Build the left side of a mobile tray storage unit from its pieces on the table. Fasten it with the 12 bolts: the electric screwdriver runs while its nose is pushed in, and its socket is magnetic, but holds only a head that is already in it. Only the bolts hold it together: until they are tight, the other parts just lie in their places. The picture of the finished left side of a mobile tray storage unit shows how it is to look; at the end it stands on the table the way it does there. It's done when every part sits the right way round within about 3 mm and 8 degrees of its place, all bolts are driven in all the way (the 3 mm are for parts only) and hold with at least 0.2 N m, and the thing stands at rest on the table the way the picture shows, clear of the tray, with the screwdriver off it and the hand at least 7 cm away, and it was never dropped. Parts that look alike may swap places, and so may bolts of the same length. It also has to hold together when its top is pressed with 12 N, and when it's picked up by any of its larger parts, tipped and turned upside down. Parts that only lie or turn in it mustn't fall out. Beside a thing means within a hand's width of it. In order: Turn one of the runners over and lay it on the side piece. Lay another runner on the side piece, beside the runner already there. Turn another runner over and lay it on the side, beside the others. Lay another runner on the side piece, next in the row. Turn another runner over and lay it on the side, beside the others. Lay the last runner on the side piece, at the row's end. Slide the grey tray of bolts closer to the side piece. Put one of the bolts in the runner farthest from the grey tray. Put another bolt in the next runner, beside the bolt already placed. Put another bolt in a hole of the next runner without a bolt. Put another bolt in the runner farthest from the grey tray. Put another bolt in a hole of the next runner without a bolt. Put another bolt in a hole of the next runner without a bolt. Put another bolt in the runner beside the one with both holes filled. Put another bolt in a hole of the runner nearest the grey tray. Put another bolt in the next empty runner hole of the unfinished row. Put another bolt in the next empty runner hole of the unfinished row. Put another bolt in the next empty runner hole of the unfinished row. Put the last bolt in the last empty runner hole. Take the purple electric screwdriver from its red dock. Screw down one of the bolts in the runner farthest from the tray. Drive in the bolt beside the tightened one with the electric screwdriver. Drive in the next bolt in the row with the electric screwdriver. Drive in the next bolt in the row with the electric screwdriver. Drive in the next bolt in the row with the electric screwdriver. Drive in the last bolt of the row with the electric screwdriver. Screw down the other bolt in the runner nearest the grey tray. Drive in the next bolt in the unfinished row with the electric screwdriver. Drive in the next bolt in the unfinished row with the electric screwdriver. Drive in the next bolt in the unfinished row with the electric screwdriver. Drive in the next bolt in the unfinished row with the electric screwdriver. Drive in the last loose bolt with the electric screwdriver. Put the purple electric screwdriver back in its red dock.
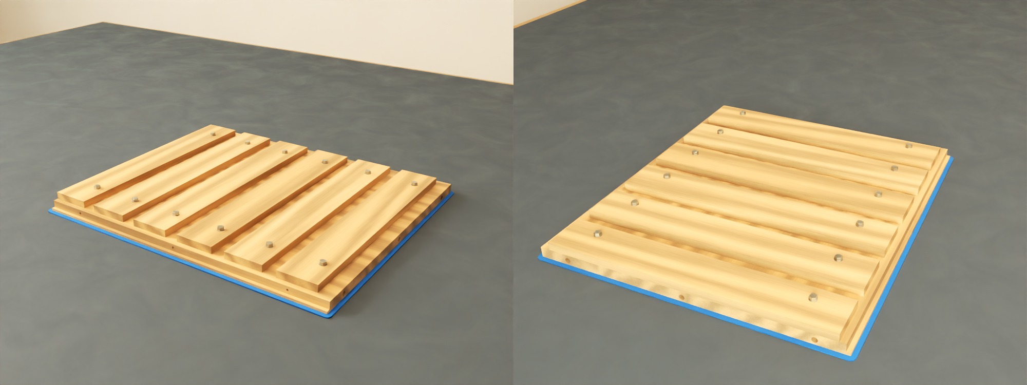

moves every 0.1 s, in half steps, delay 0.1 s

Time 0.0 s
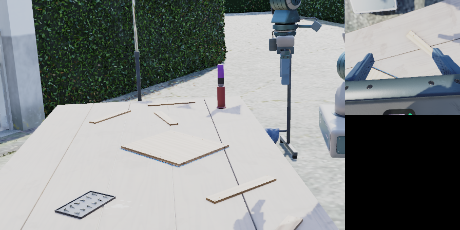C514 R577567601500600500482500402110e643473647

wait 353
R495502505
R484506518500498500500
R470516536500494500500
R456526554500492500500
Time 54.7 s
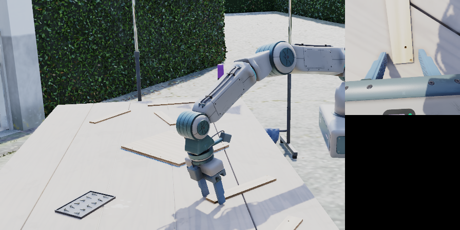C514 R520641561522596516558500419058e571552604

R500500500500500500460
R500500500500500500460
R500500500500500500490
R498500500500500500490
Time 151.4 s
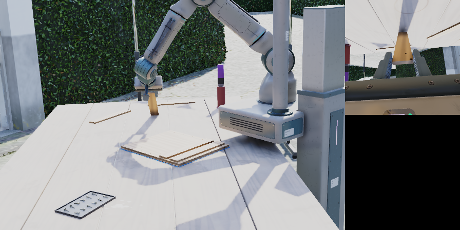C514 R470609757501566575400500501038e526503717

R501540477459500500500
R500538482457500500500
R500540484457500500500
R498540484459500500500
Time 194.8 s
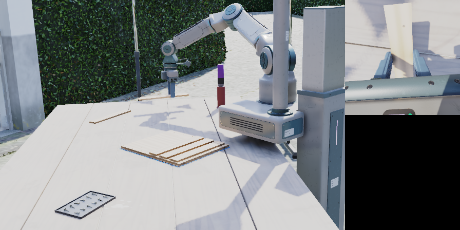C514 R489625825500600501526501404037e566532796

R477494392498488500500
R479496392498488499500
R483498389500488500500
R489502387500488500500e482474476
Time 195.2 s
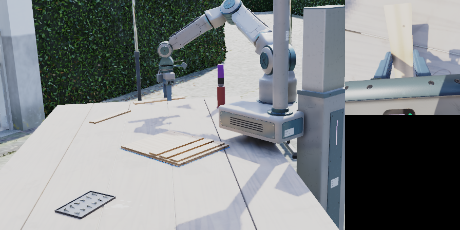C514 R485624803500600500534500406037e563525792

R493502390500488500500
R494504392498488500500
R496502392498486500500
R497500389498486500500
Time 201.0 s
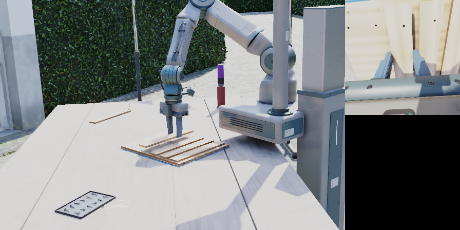C514 R493635693500600500570500428037e525514747

R502518501
R502512500
R503508497
R503504497
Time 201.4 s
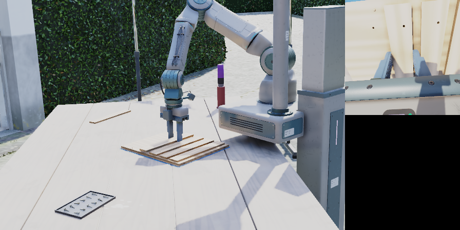C514 R494639693500600500570500429037e523516746

R502504500
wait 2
R498502500
hold
R500502502
R502502500
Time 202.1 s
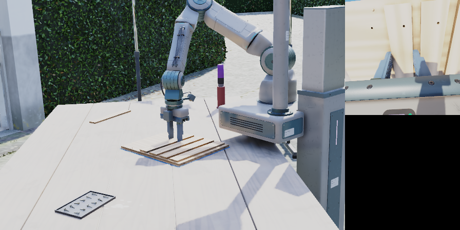C514 R494639692500600500570500429037e522516746

R502504500
hold
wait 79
R500502500
R500500500500500498514
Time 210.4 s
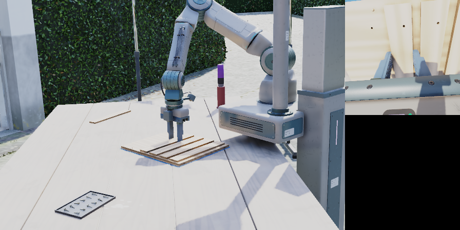C514 R494639692500600501570501429037e523516745

R500500500500500498506
hold
hold
R500494502
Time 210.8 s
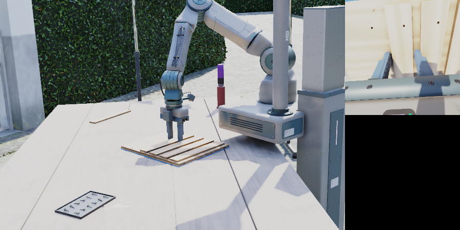C514 R494639692500600500570500429043e522516746

R501478504
R497460511499504502500e525478518
R482446527497510503500
R466444546495516505540
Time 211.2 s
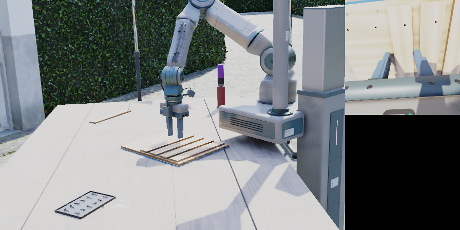C514 R493634694500600500569500427043e525514747

R448458564494522508540
R437478577494526510540
R433492589492530510517e527510551
R434496591492530510500
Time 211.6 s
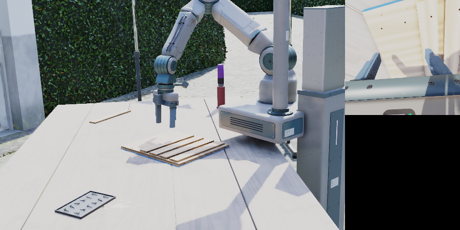C514 R483627707494600496557500418090e533510755

R436498592493530512500
R434498592495530514500e518516539
R434496592495530514500
R436494592497532513500
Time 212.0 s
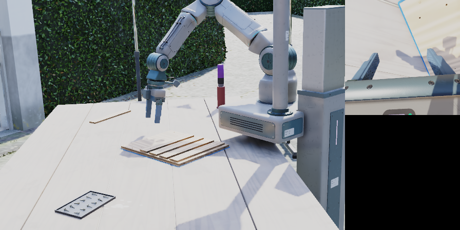C514 R469626726485599494538500407090e537513765

R437494594497532513500
R439496593497532513500e509520527
R439500593497530513500
R439502587499530515500
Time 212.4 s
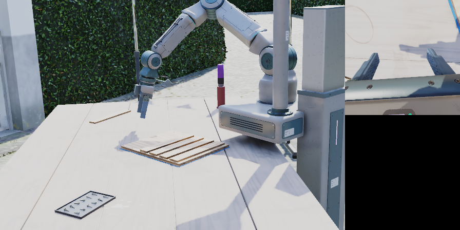C514 R457625745475597495517500401090e539517770

R438502583499530515500
R439502585501530514500
R438500592501532514500e486530510
R436498590501532514500
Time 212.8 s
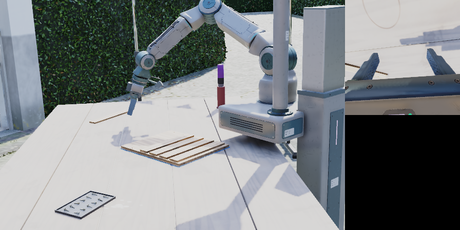C514 R444626762466594501496500400090e538522773

R434496591501530514500
R431496587503530514500
R435498586506530515500
R437502588506532515500
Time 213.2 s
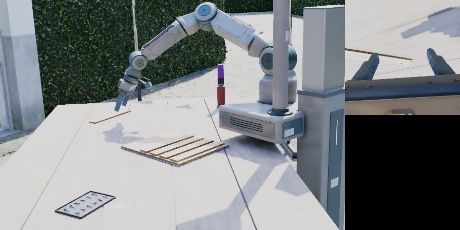C514 R431625780459591511474500403090e534529774

R438502590505532513500e465552492
R433500589505532513500
R435506586507530513500
R440516581507528513500
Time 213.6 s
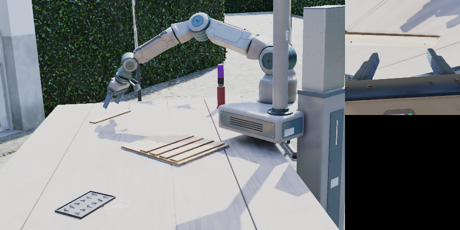C514 R418625799455586523454499411090e527539772

R449538568506524509500
R461552551506516507500
R480554528505508503500
R493540512
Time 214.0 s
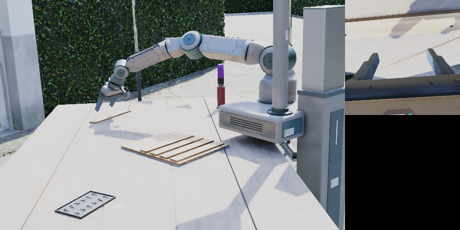C514 R409633811454583533442500419090e518557767

R499520502500502502500
hold
hold
hold
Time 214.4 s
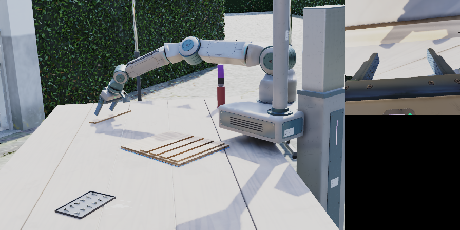C514 R409637812454582534441500420090e516563766

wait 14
R502502500
R504506499
R504510501
R502510500
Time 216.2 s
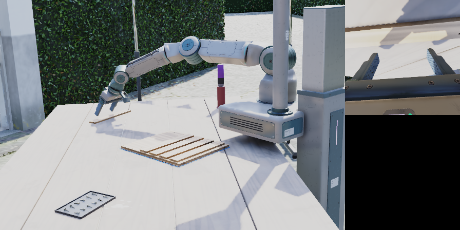C514 R409638812454582534441499419090e516563766

R502512500
R501510498
R502510500
R500508500
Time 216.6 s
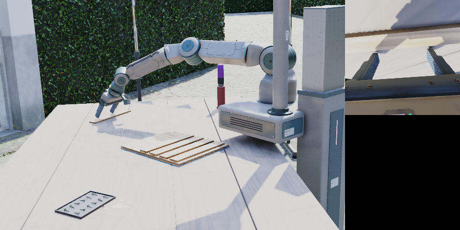C514 R409640812454582534441500419090e516564766

R500506500
hold
R500500500
hold
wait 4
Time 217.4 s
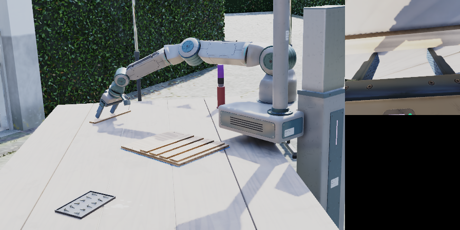C514 R409640812454582534441500420090e516564766

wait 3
R501500498
R509498494
R519498485
R533498475
R543500467
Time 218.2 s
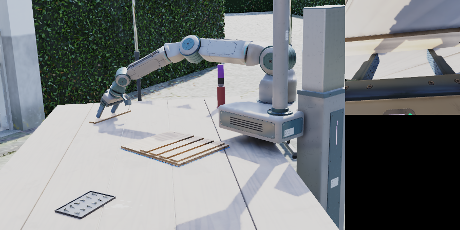C514 R411640810454582534441500419090e517560767

R551502463
R552504462
R551502463
R549502465
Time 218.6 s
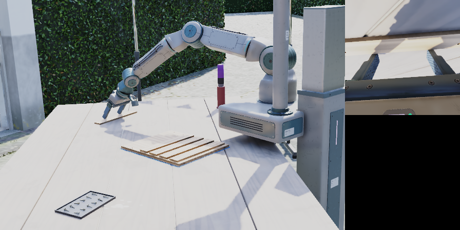C514 R420640804453582534440499420090e520545766

R549502465e503446472
R549502465
R548502461501498498500
R550500461e492452444
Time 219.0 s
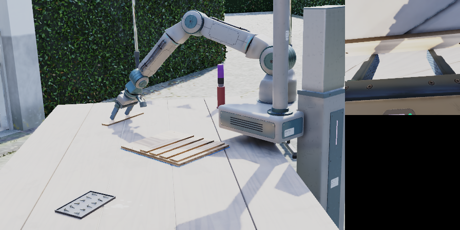C514 R431640797453582534441499420090e519530756

R550500461e501458461
R551502467
R545504472
R531506476
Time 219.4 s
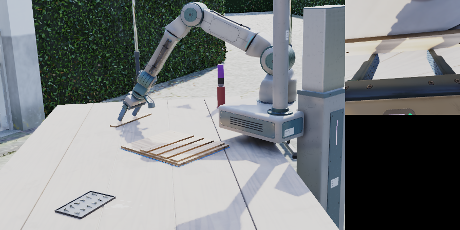C514 R439640790453582534441500419090e520524751

R517506485
hold
hold
hold
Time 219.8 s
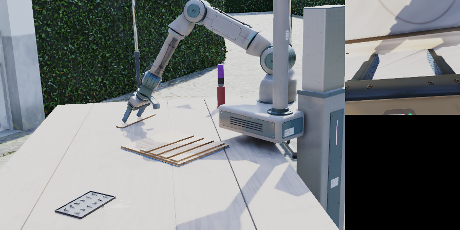C514 R443640787454582534441500419090e522522754

hold
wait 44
R497498503
R493494504
R493482504498502499500
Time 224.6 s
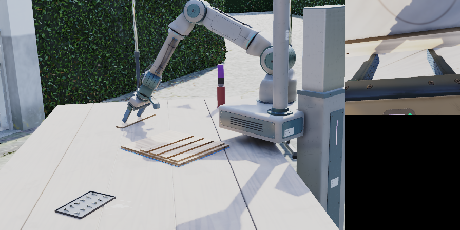C514 R443640787454582534441500419090e522522753

R496464501498504499500
R495452497498508499500
R497454495497514497500
R497460495497520495468
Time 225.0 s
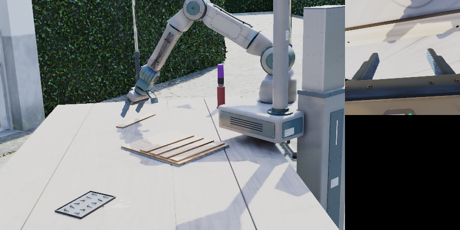C514 R442633787456583534438500422090e522518747

R496464491494524493500
R494470485492530492500
R498482482489536490500
R499492480487538491500
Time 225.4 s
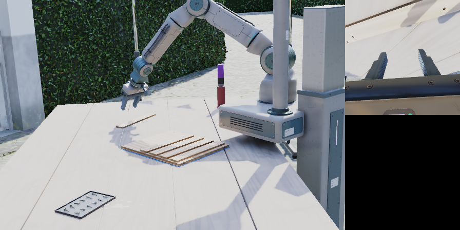C514 R441626785467586538425500434058e525516750

R500496482487536491500
R498496482488536493500
R498496484488536493500
R496494484486536495500
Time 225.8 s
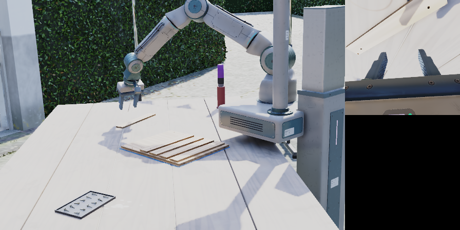C514 R441626781482591537410500456058e522519750

R496492484486538495500
R496494483486538495500
R495496481487536497500
R496498483485536498500
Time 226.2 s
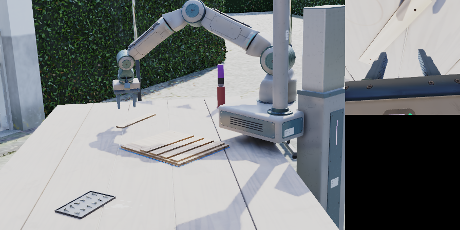C514 R441624778494595531402500481058e520523750

R498498484485536499500
R496498483485536499500
R495498481486536501500
R496496483486536501500e496518509
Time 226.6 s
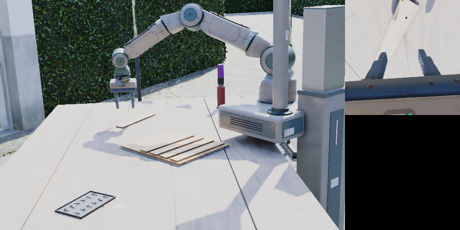C514 R440624774501598522400500506058e517527750

R498496484486536501500
R499496486486538503500
R496496484487538505500
R498496484487536505500
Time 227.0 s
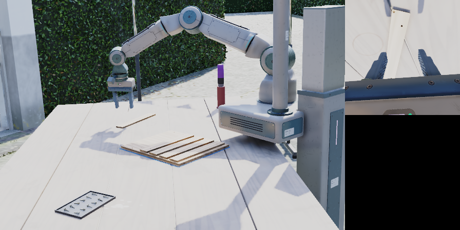C514 R439623770504599512405500531058e517530751

R496496484487534505500
R496496484487532507500
R497496486491528506500
R498496492493520504500
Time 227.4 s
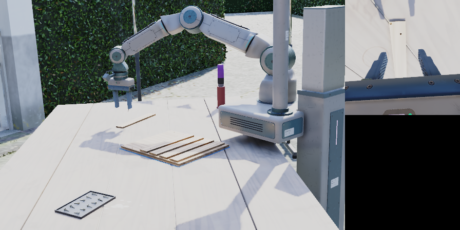C514 R439623767501600502415500553058e517530752

R499498496496512501500
R500500500498506500500
hold
hold
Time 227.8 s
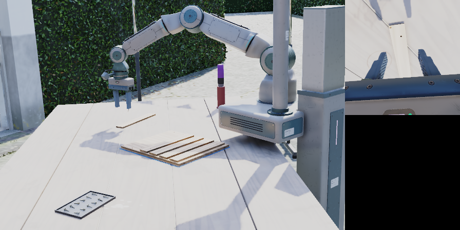C514 R438622766500600500420500560058e518529752

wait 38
R509502510497498503500
R519506526492498508500
R533512550484498512500
R543518564477498516500
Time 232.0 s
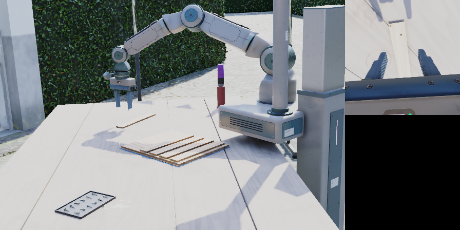C514 R440623768498600498419500559058e520528755

R552522576473496517500e568506599
R559522580472496519500
R561526580472496519500
R560528576472496519500
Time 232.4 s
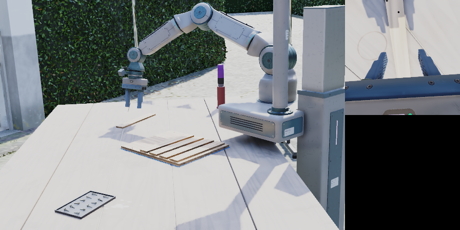C514 R450627783487597481418500557058e532529773

R559528574472496519500
R562528575472498519500e580566581
R550536562477498514500
R531544544484498510500
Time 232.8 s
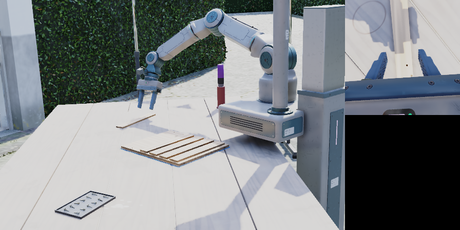C514 R462633798475589462416500555058e547538790

R513540519491498506500
R506534509
R502520501
hold
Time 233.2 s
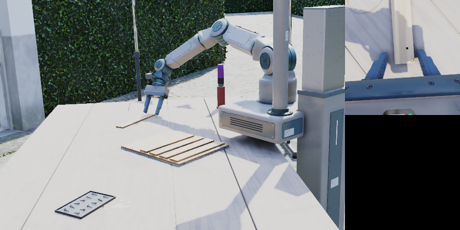C514 R466640804471584455416500554058e552549796

R500504498500500500460
R500504498500500500460
R498504500502500500460
R498504499502500500490
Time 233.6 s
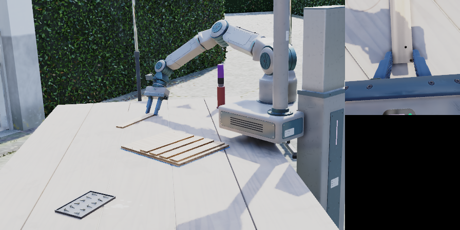C514 R466641804471584455416500554037e552549796

R498504499500500500490
R498502499500500500490
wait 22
R498498499502500500500
R497480497505500497500
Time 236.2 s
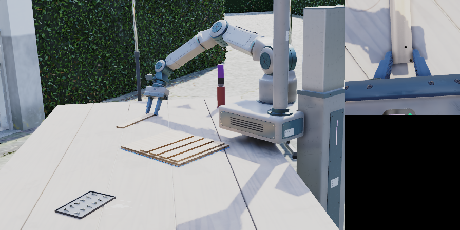C514 R466641804471585455416500554037e552549796

R494456493511498493500
R489430490518494489500
R483418488523488486500
R473414484527484485500
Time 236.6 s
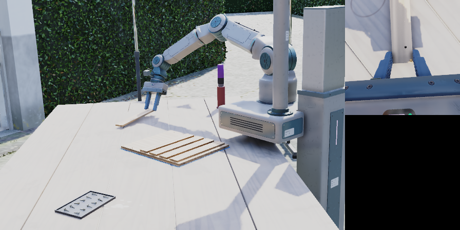C514 R465634803475589461415500553037e550541792

R469414483529480485500e456444445
R465416484529478485500
R468420485532478486500
R471426482532478488500
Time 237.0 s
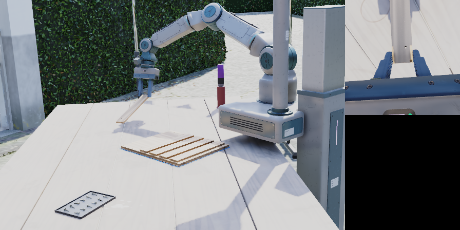C514 R459616800489597477409500541037e541529781

R475430482532478488500
R475440483533478490500
R473448482533478492500
R472450480533478492500
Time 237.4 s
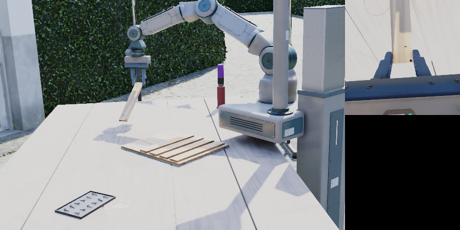C514 R454602797499600498404500526037e534521769

R470450481533478494500
R469456481532478496500
R469462481532478496500
R471464482533478498500
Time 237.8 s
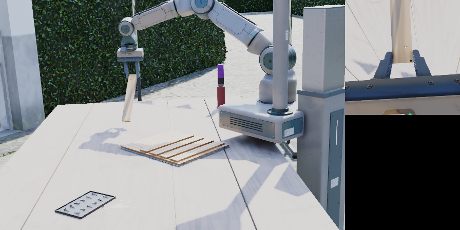C514 R448593793502598521401500511037e529516758

R470466481535478500500
R473468482535478502500
R473470482533478502500e497480462
R472474486533478502500
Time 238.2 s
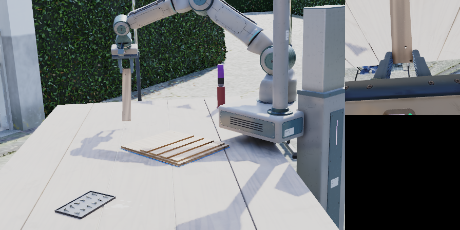C514 R442586789498590544400500496037e527512748

R472478486534478504500
R472484486534480506500
R473488484535480508500
R473494484533480508500
